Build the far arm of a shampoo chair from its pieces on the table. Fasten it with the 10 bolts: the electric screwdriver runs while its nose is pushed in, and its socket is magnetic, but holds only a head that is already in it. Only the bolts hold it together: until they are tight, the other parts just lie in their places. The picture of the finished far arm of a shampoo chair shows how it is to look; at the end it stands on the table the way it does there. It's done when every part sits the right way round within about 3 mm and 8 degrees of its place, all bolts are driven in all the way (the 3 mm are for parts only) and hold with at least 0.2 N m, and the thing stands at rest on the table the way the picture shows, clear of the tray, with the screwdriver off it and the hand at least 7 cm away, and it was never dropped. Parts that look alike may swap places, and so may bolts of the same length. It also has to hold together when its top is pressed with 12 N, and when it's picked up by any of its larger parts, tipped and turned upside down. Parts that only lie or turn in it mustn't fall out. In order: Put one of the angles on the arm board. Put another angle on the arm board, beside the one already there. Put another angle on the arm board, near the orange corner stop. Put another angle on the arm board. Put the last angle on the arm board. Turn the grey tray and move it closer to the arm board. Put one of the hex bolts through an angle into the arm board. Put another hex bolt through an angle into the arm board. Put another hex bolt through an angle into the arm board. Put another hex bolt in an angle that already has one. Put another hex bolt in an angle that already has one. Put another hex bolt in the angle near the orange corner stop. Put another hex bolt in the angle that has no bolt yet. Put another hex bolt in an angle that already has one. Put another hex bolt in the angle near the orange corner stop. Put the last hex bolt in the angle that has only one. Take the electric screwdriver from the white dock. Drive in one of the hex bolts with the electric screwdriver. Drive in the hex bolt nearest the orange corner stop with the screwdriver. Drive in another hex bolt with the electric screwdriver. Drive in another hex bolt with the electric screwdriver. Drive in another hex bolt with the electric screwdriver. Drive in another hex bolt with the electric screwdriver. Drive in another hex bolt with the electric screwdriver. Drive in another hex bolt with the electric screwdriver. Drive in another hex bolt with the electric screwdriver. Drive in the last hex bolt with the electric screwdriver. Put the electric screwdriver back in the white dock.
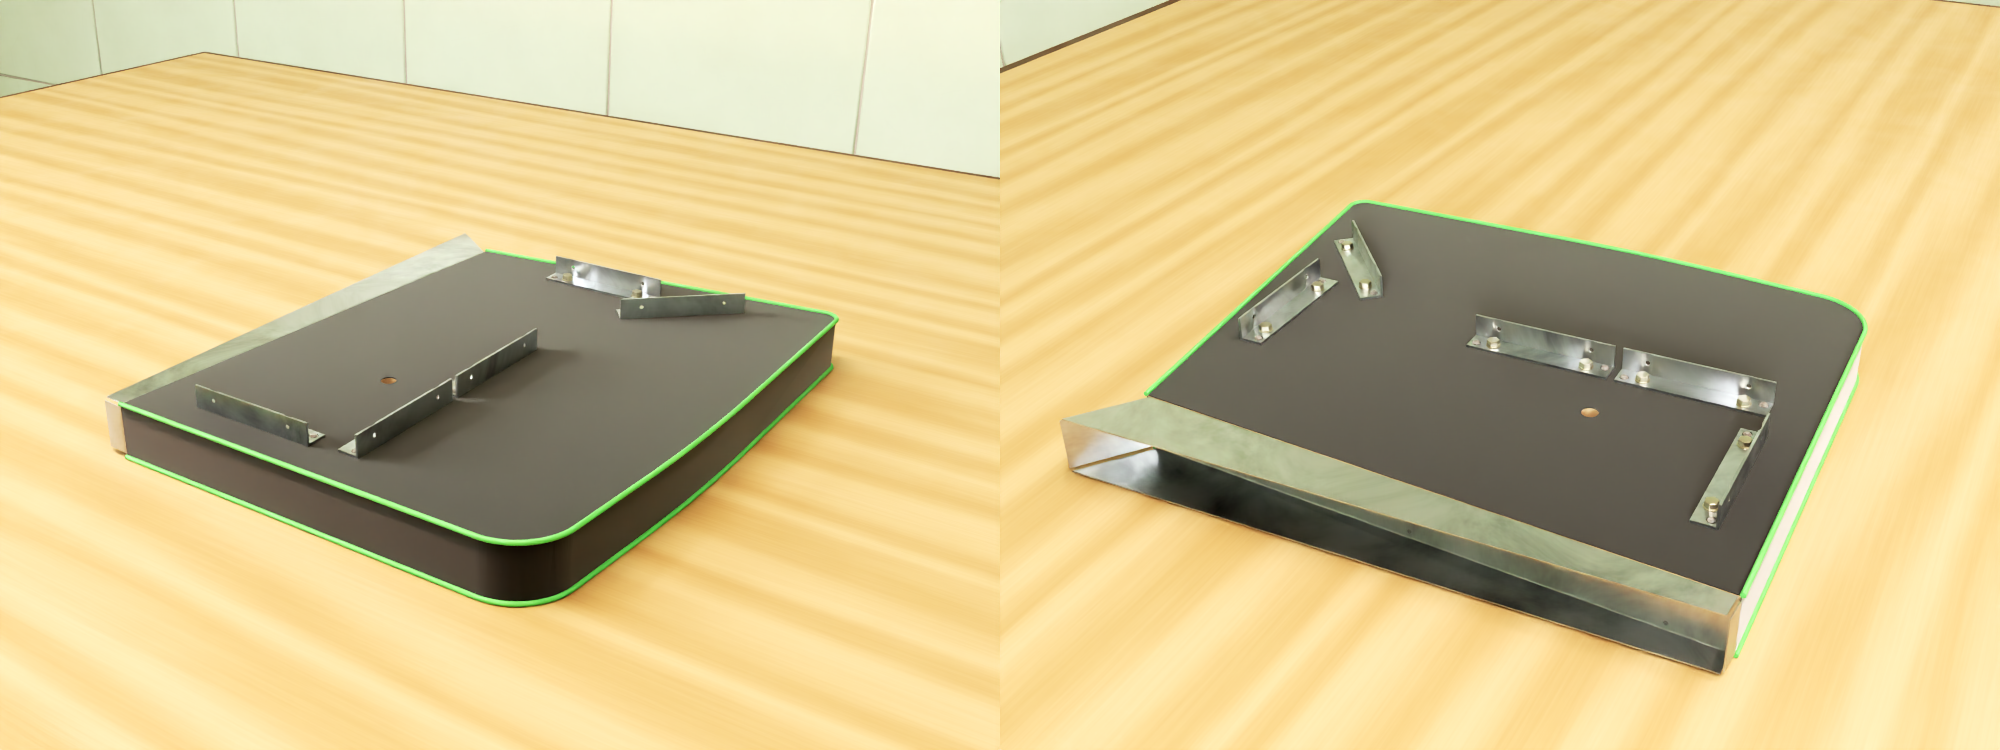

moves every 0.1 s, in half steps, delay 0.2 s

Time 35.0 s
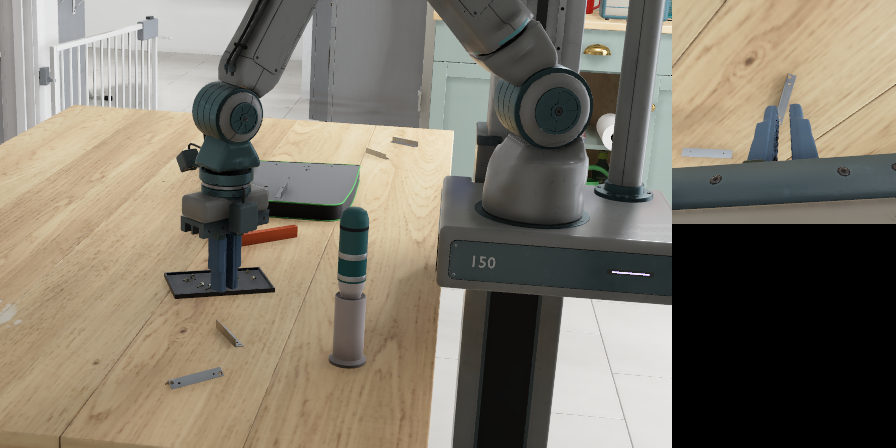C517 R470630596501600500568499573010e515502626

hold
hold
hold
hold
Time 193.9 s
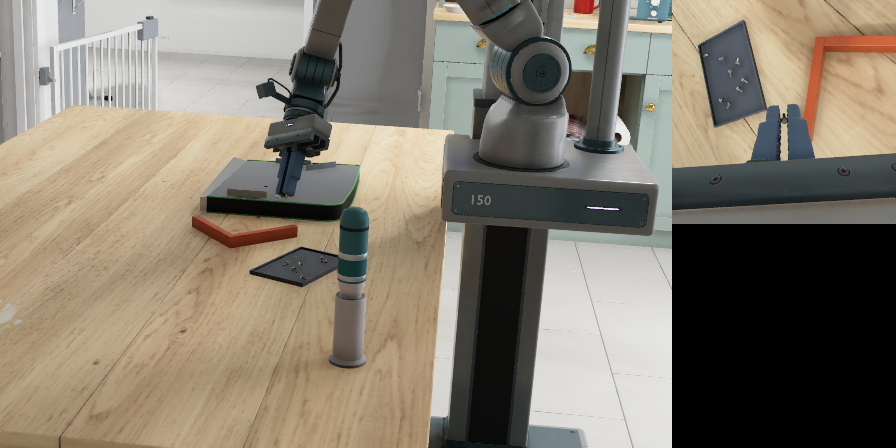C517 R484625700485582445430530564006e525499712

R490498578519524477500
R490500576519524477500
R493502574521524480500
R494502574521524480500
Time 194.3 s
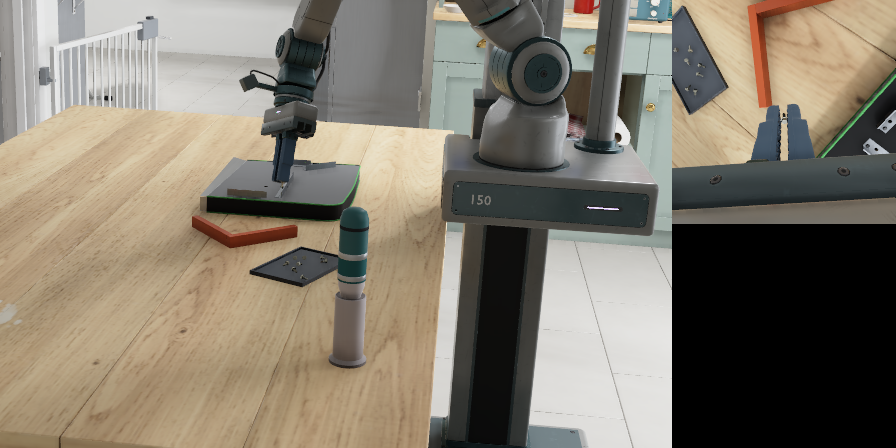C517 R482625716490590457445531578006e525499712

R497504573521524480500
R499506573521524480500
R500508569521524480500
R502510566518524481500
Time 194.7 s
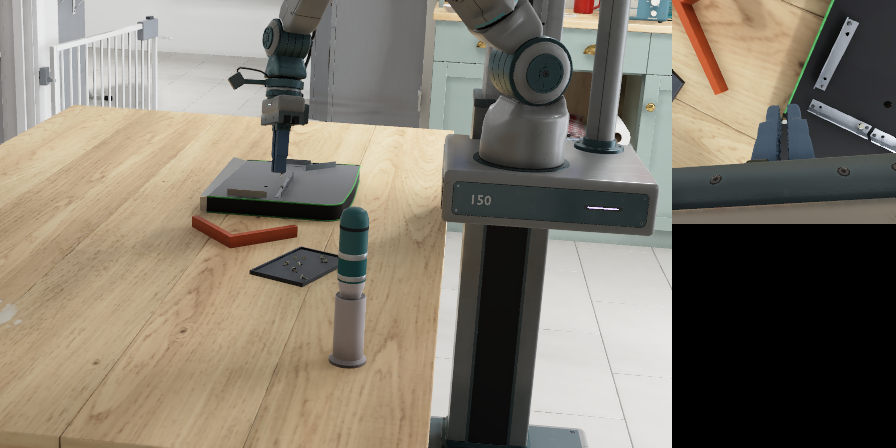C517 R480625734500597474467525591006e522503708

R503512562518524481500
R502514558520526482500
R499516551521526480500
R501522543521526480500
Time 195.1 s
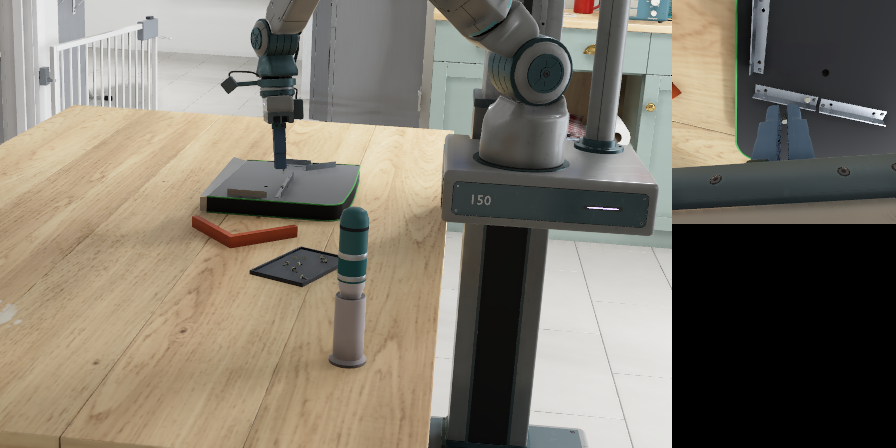C517 R481628748511599487488515598006e515511705

R501524533515520485500
R503522517508512493500
R503514507502504498500
hold
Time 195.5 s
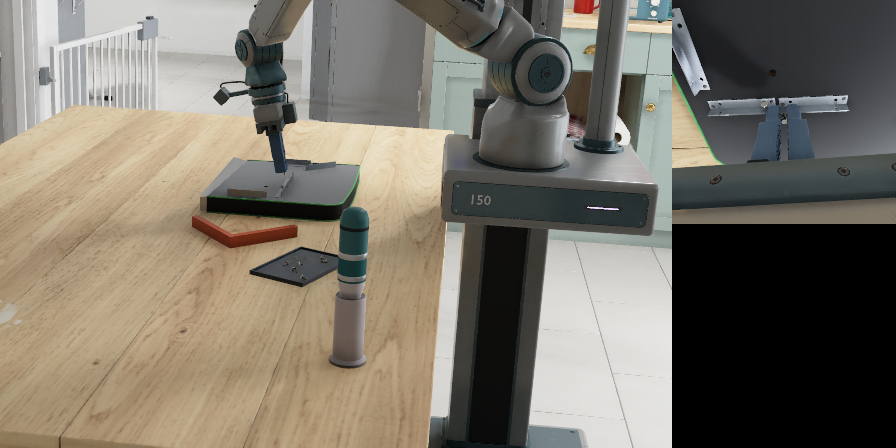C517 R481632758523597497507501600006e508521702

hold
hold
hold
hold
hold
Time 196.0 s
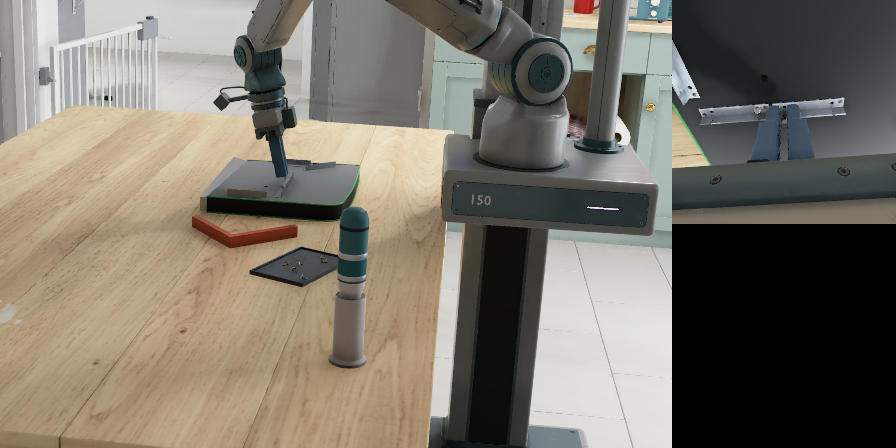C517 R481634759523597498509500600006e506523702

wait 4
R500502500
R500508500
R500512502
R500510502
R500506500
R500506498
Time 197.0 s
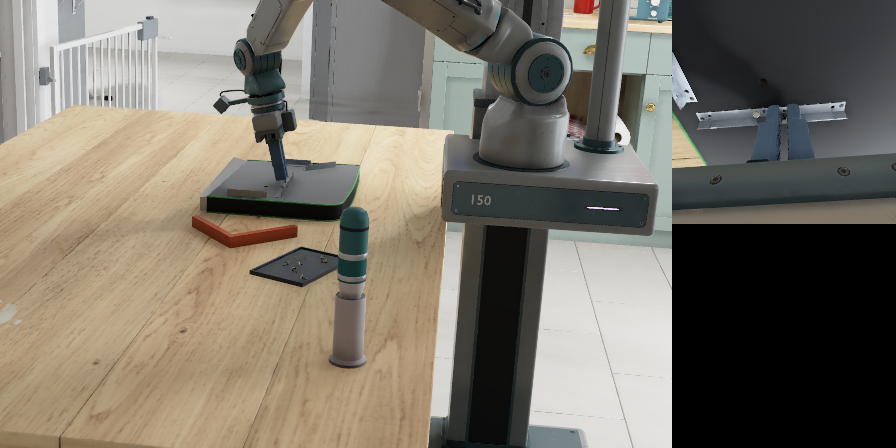C517 R481636759524597498509500600006e506524702

hold
R500504500
R500504500
hold
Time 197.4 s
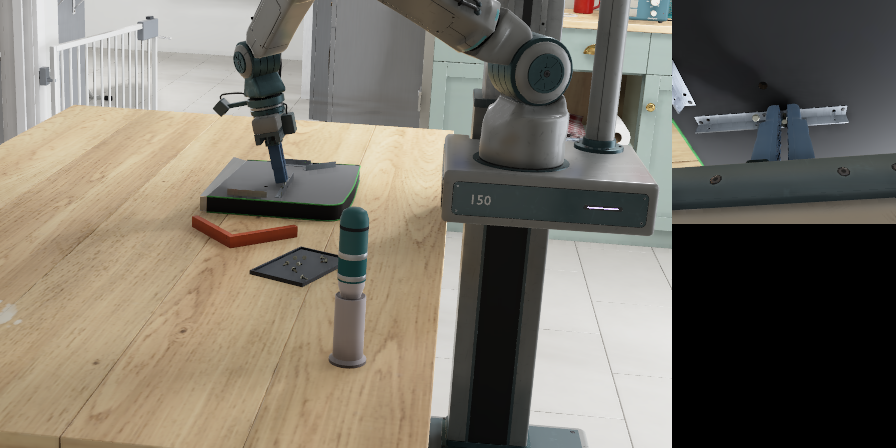C517 R481637759523597498509500600006e505525702

hold
hold
hold
hold
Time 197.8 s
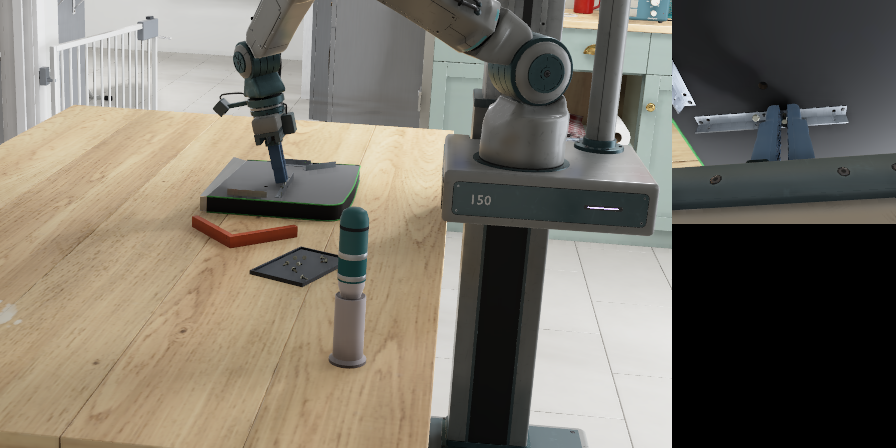C517 R481637759524597498509500600006e505525702

hold
hold
hold
hold
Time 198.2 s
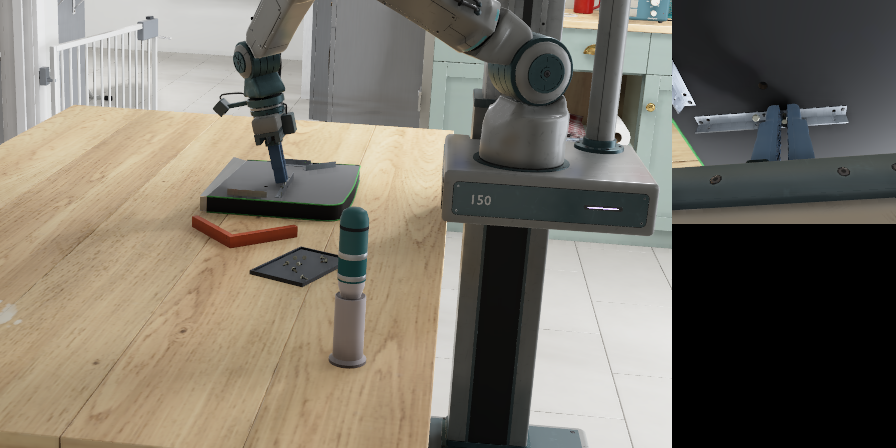C517 R481637759524597498509500600006e505525702

hold
R500502500
R500500500502500498500
R500498498505500497500
R500498498
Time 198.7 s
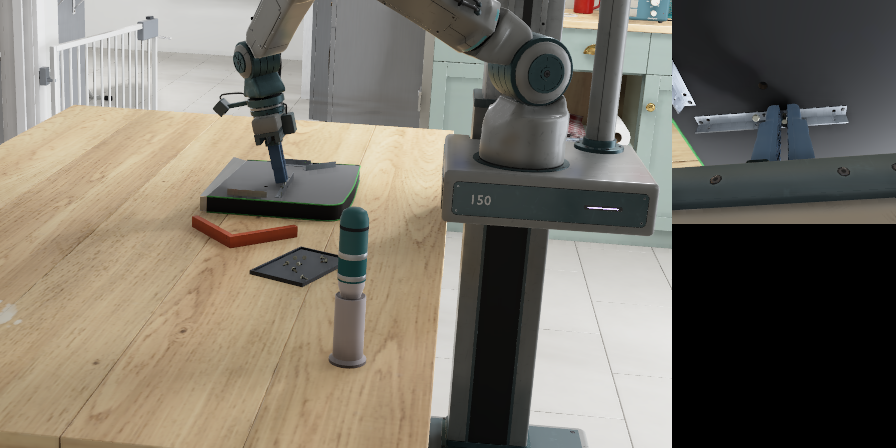C517 R481637759524597498509500600006e505525702

R502500500
R502504502
hold
R500504500
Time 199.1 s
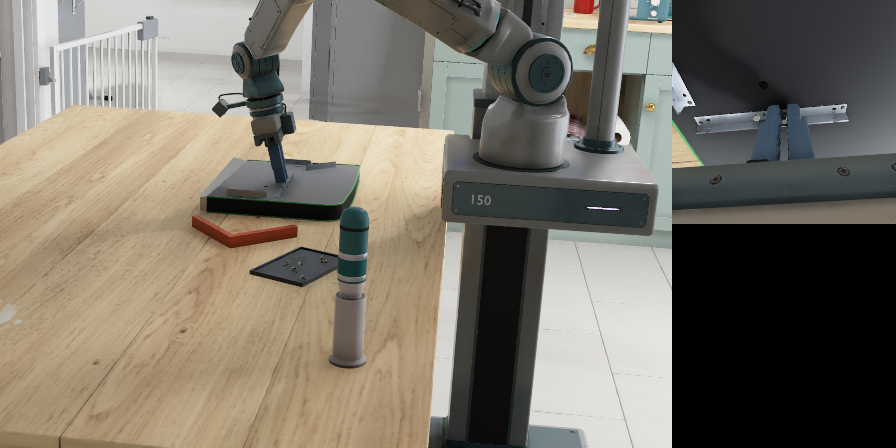C517 R481637759525597500509498600006e505526701

R500504500
hold
hold
hold
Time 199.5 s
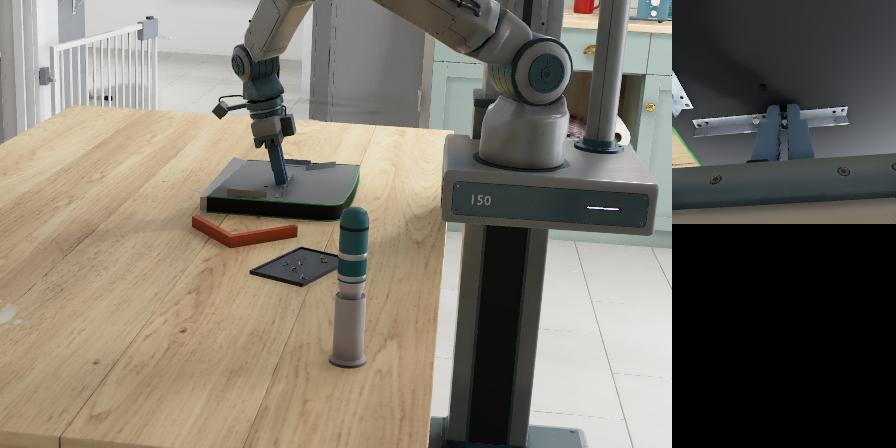C517 R481638759525597500509498600006e505526701

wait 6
R500500500500500500509
R500502500
R500504500502500502500
R500502500502500502509
R500500500500500502514
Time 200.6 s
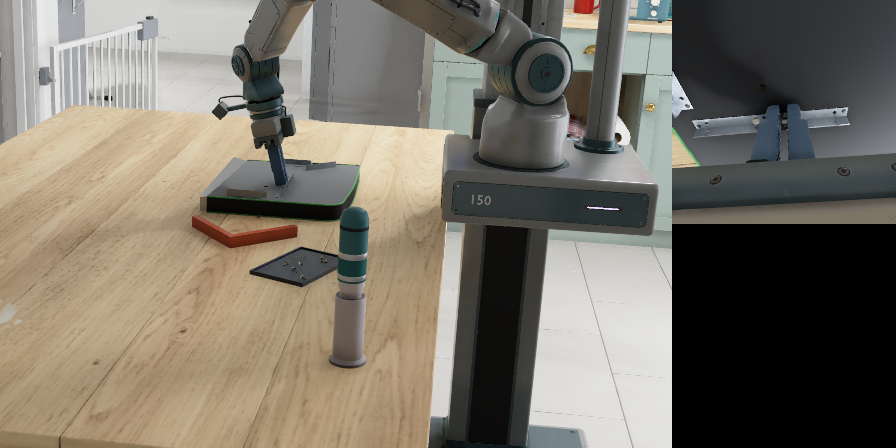C517 R481638759525597500509498600006e505526701

R500500500500500500504
R500500500500500500497
hold
R500500500500500500497
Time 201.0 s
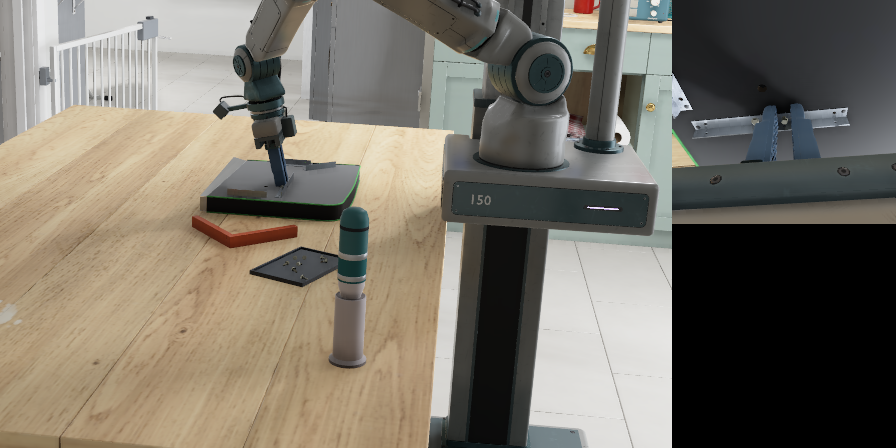C517 R481638759524597501509497600012e505526701

R500496500
R500490500500500500497
R498484502
R498480502
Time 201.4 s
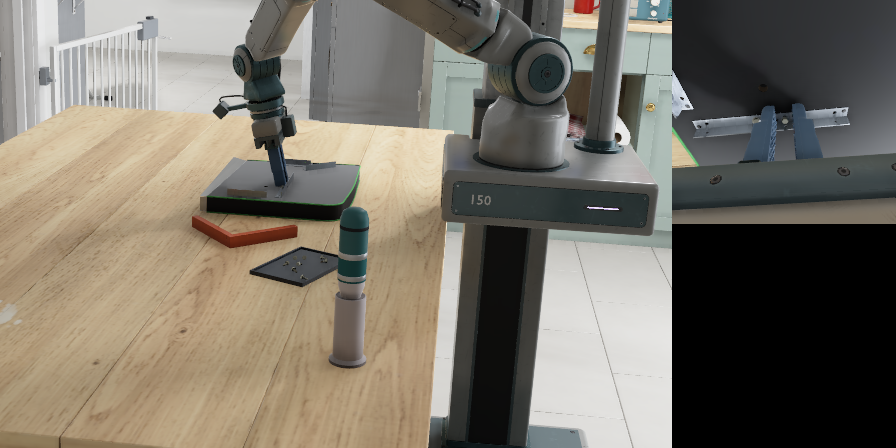C517 R481637759524597500509497600012e505526701

R498476500
R496478499
R498488500
hold
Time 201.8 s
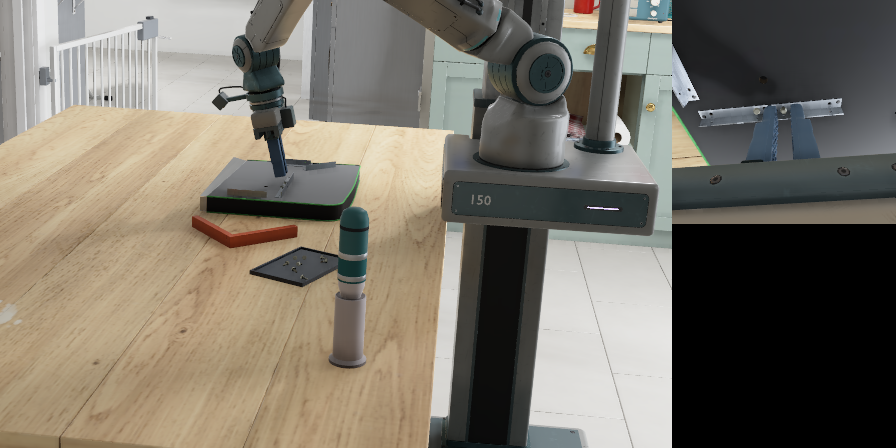C517 R480634759524597500509497600012e507524700

hold
R500500500
Re497506493
hold
hold
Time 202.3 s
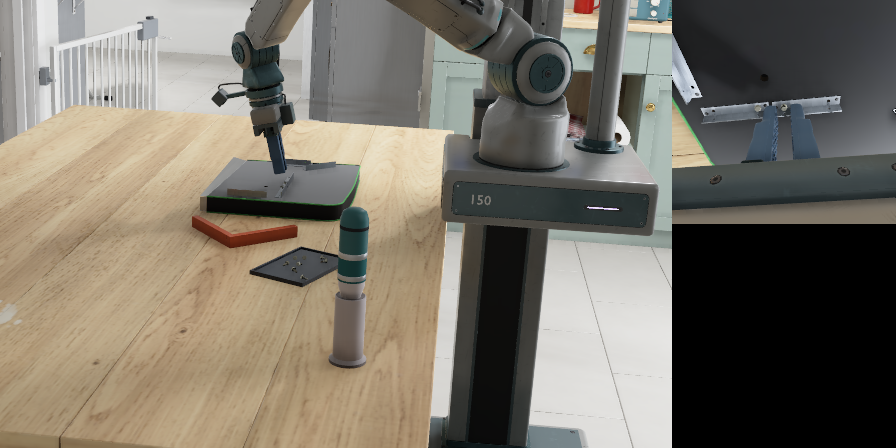C517 R480632759524597500509497600012e507523700

hold
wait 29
R500498500
R500490498498496502500
R499482494493490503500
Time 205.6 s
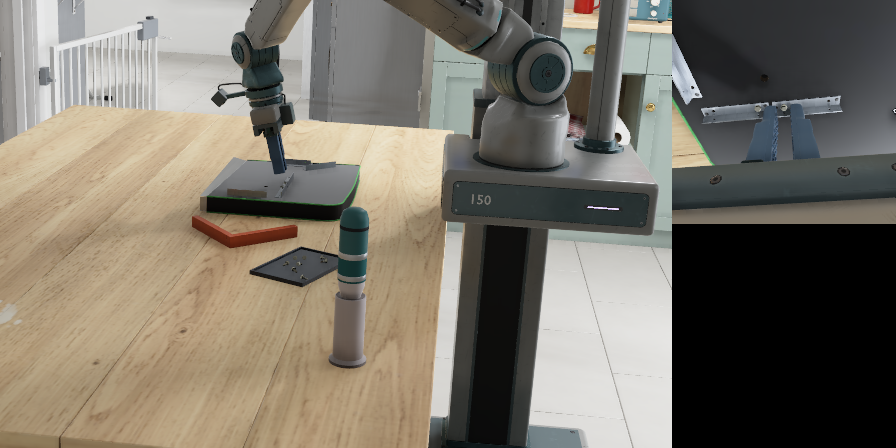C517 R480632759524597500509497600012e507524699

R499478487487482503500
R495478483482474506504
R495480476482470506500
R496484469482468506500
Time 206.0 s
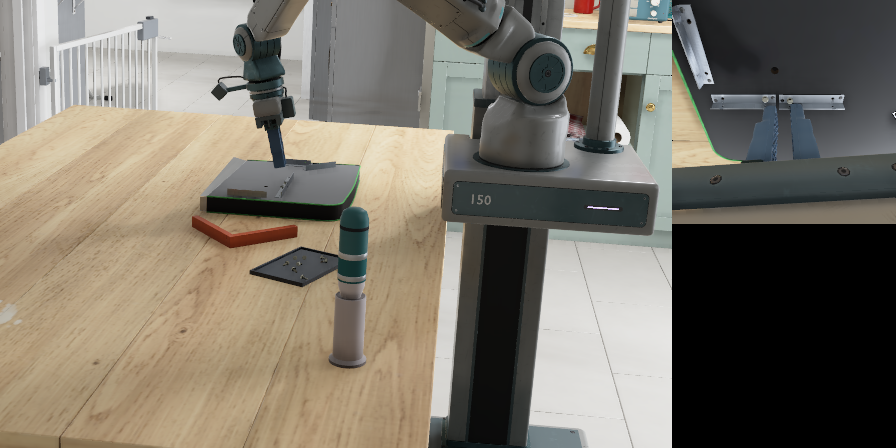C517 R480628757522598496499504600013e509520701

R498486463480468506500
R498486461478468506500
R497488458480468506500
R497492454480470506500
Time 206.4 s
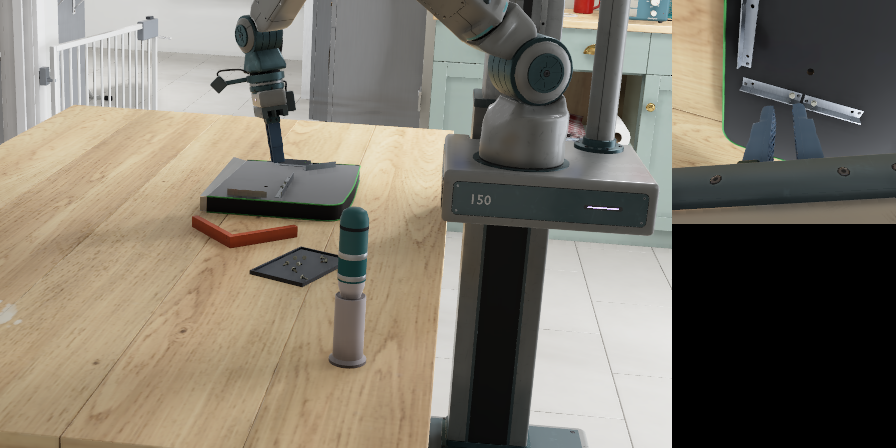C517 R479625750519597487475518595016e512514705

R498494451478470506500
R499494449478470506500
R499494447480470506500
R497496444480468506500
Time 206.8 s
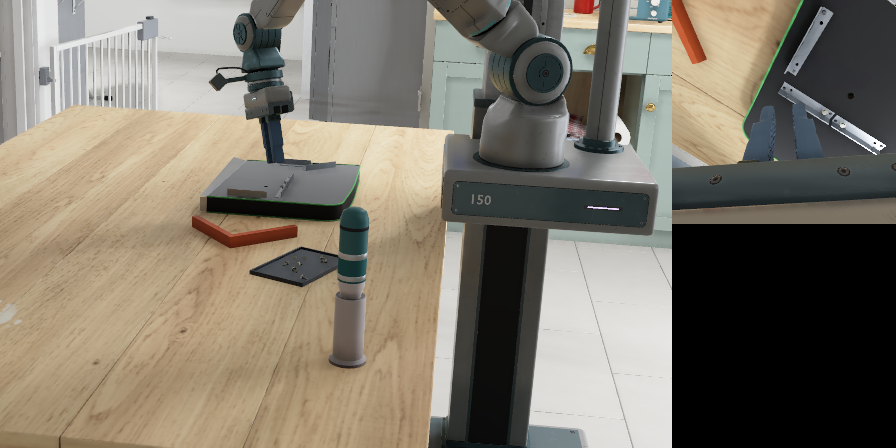C517 R479623740519595477453530583016e515510707

R498496442479468504500
R498496440479470504500
R500498441479470504500
R504500442478470506500
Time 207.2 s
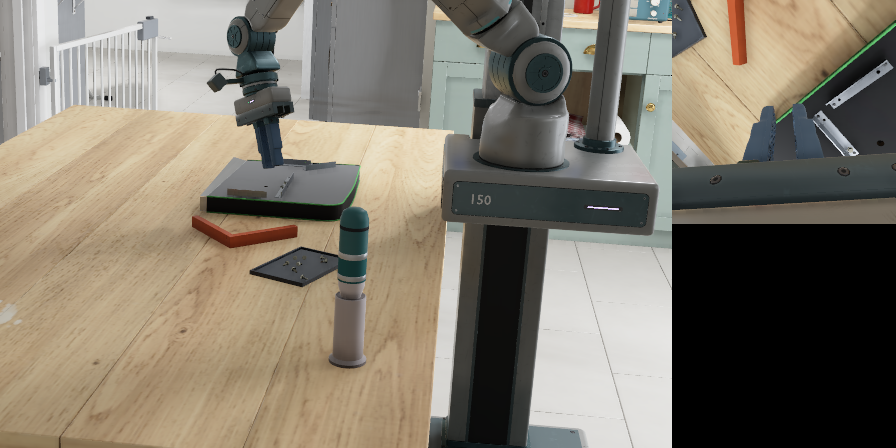C517 R478622729522592468436538567016e516508708

R505500440478470506500
R507500438479470504500
R507500440479470504500
R506502442479470504500
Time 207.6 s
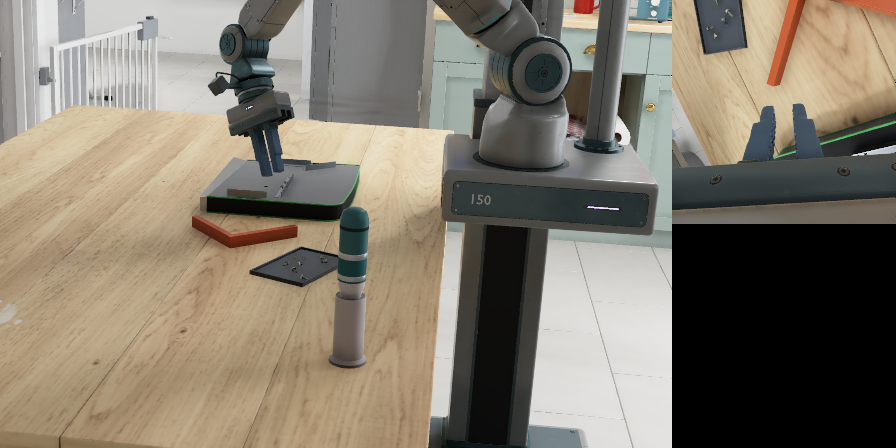C517 R479622716527588460422544544016e516508708

R506502442479470504500
R507504440479470504500
R507506440477470503500
R507506440477470503500
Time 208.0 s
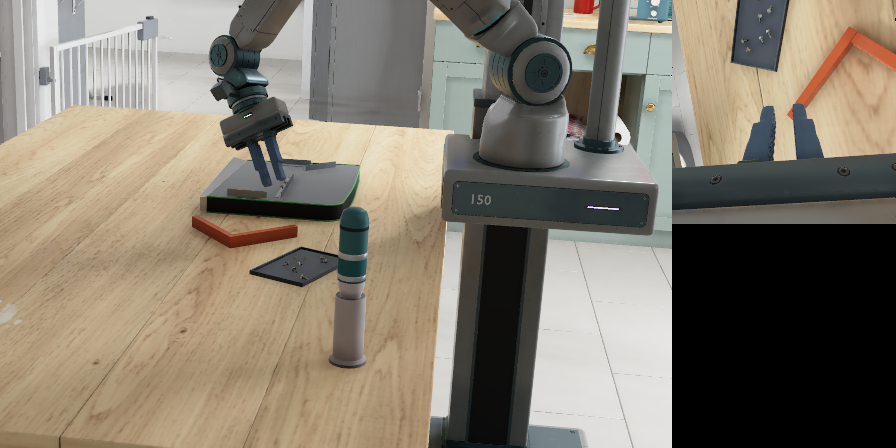C517 R480622703534582453413547518016e515510707

R507504440479470504500
R511506439479470504500
R513508439477470503500
R515508440477472503500
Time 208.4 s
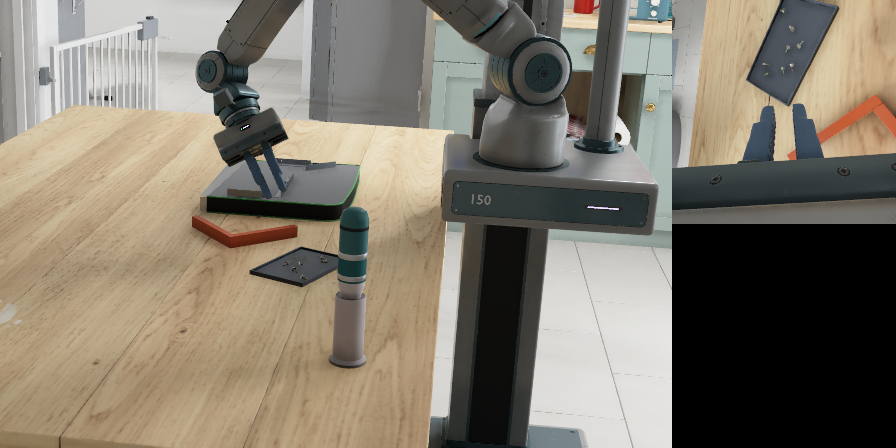C517 R482623690544575450411545490016e512514706

R517508440477472503500
R516510444476470505500
R514512446476470505500
R513514448477472503500
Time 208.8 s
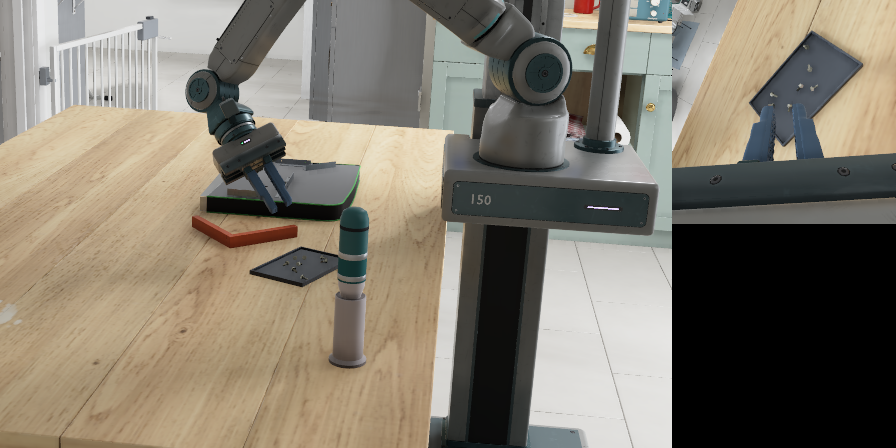C517 R486625675554566448416538460016e509519703

R515514448477472503500
R517514450477472503500
R516516452478472506500
R516520454478470506500
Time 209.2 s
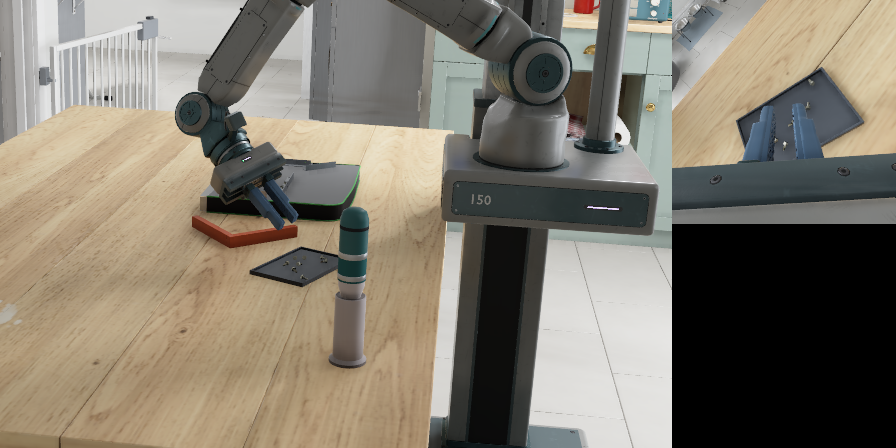C517 R488628666563560450425528440016e506525700

R515522456477470503500
R515524458477472503500
R513528466476472505500
R512530474476472505500
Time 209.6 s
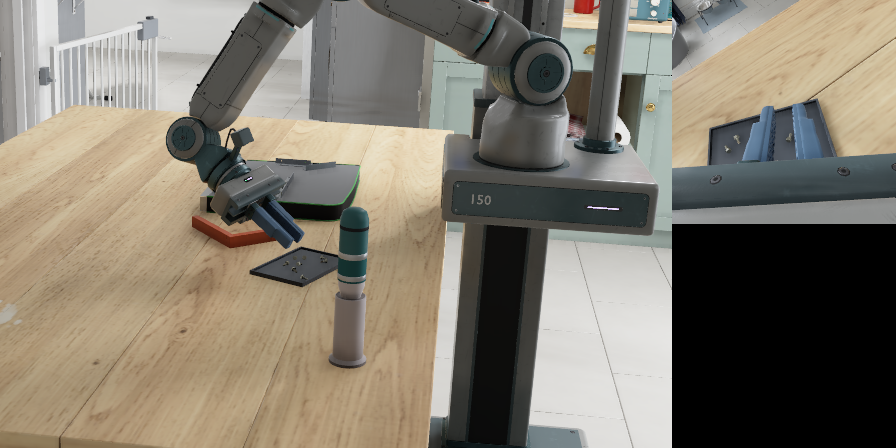C517 R492632656571554455440514421016e503533696

R507528485485482503500
R504522493494492501500
R500512498
R500506500
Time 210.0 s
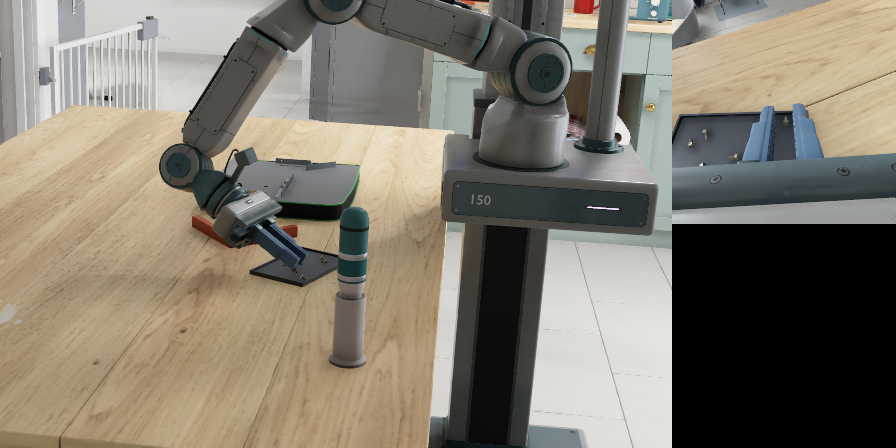C517 R494638650578550461456499410016e500542692

hold
hold
hold
hold
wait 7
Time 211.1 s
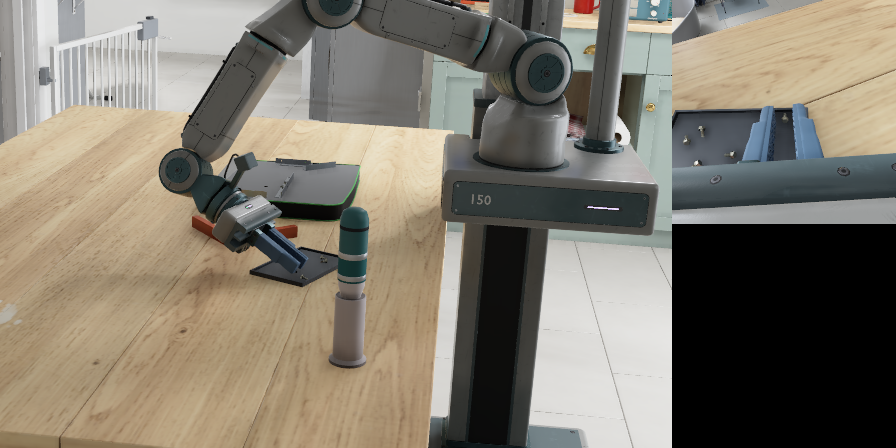C517 R494640650578549462456499410016e499544692

hold
R502502498500498500497
R505504497498490502507
R507508497498486502500
R507510497
R506510499
R504508499
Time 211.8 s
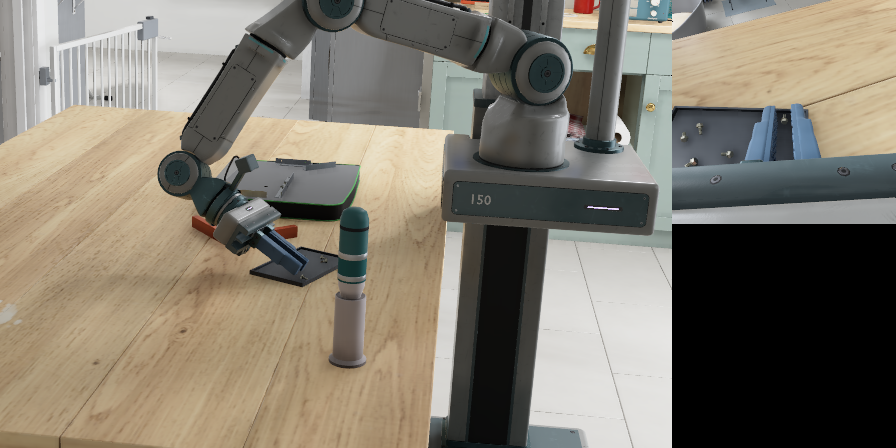C517 R495640649580550466462497408013e499545691

R502506498
hold
R500502500500500500487
hold
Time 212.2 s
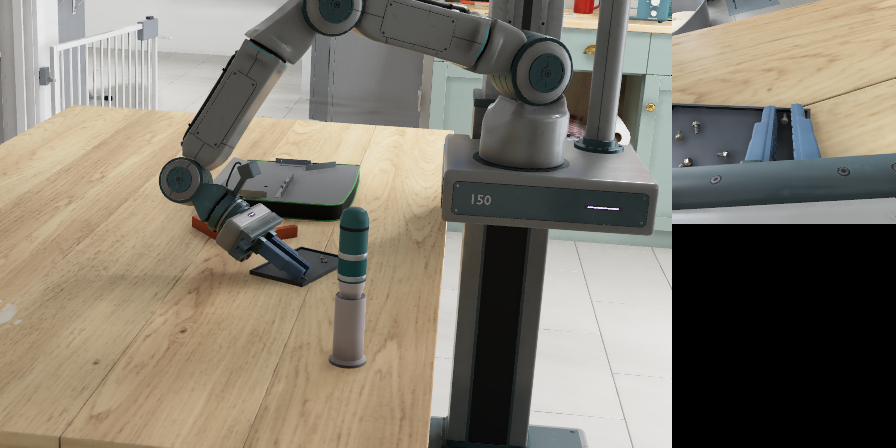C517 R496642649580549466463497407013e499546690

hold
hold
hold
hold
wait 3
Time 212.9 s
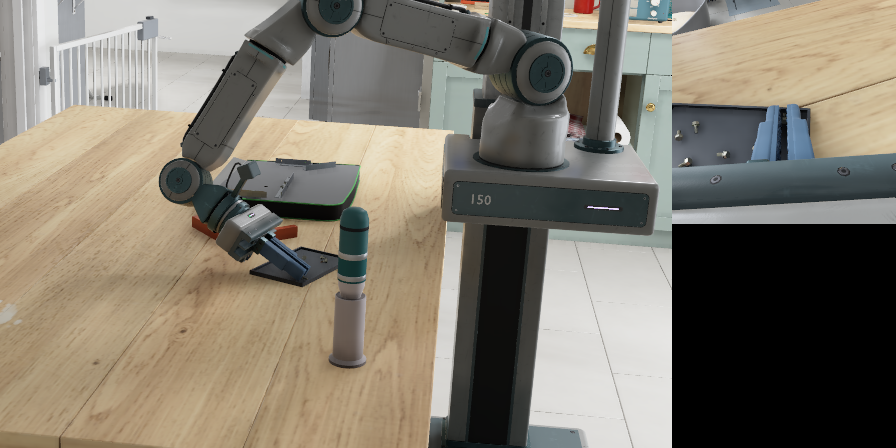C517 R496642649580549466463498407006e499547690

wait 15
R500496500
R500492500
R500482500
R502476500
R501472506504502503500
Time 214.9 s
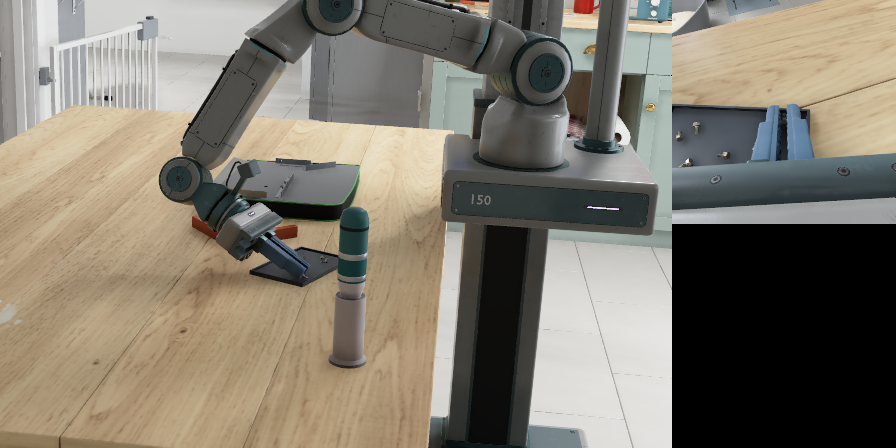C517 R496642649580550466463497407006e499546690

R498470518507508504500
R497470542515514507500
R496472569520520512500
R496474587524524513500
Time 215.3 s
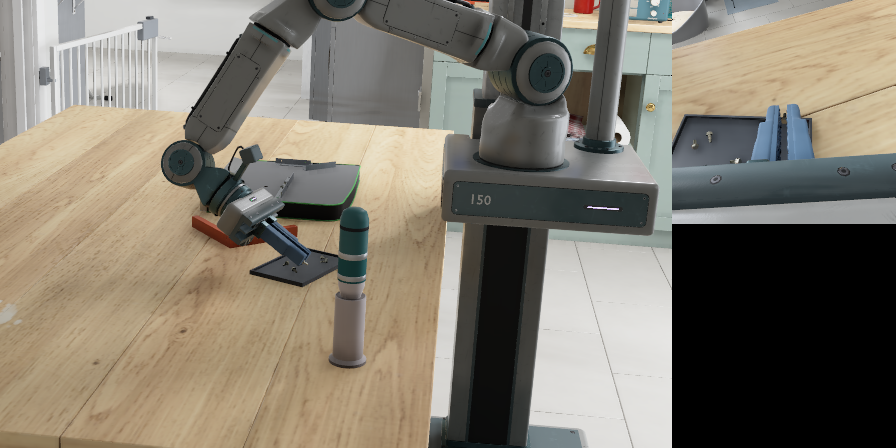C517 R496636651578552466460499408006e501539691

R497478600524524513500
R499482604524522513500
R499484604524522513500
R497488604524522513500
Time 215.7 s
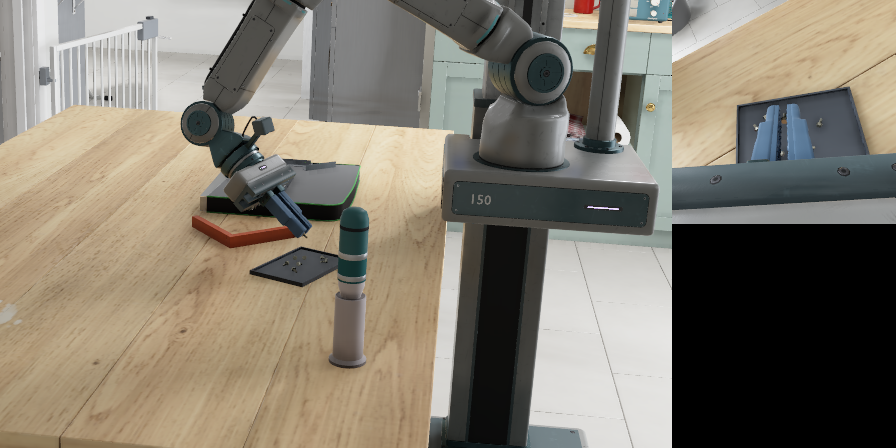C517 R495631665569563463447508416006e507524698

R496488605522520513500
R496490607522520511500
R498492606522520511500
R498494606522520513500
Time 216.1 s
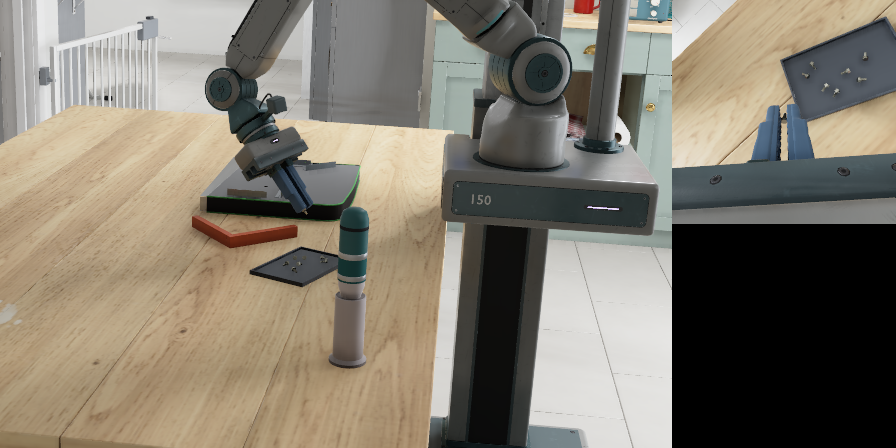C517 R495628690554576464431516429006e513513705

R498496606522520513500
R498496608522520511500
R495496609522520511500
R493494609522520513500
